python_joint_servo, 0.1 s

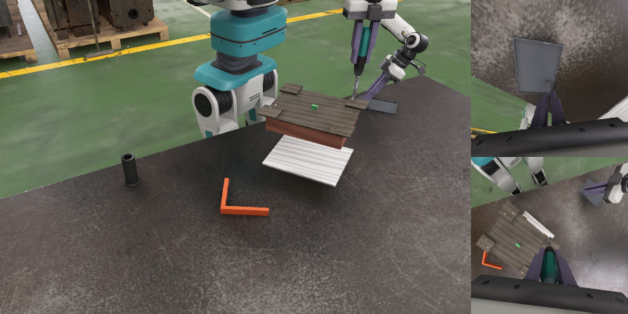R joints 101 15 -87 70 -82 99 -82, 528 -65 326, 0 0 -100, 67 75 0, 27. L joints 58 40 -72 66 -85 92 59, 434 242 44, -40 -31 -86, 60 -80 1, 8. Torso joints 407. Base. Camera 1045 -1125 802, -56 58 -59, 72 69 0
right.servo_j([1.770, 0.254, -1.515, 1.224, -1.427, 1.737, -1.424])
right.gripper.move(0.027)
left.servo_j([1.004, 0.693, -1.252, 1.151, -1.482, 1.600, 1.032])
left.gripper.move(0.008)
torso.move(0.407)
base.move(0.000, 0.000, 0.000)

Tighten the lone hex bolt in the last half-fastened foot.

right.servo_j([1.771, 0.253, -1.513, 1.223, -1.424, 1.737, -1.423])
right.gripper.move(0.000)
left.servo_j([1.004, 0.694, -1.252, 1.152, -1.482, 1.600, 1.032])
left.gripper.move(0.009)
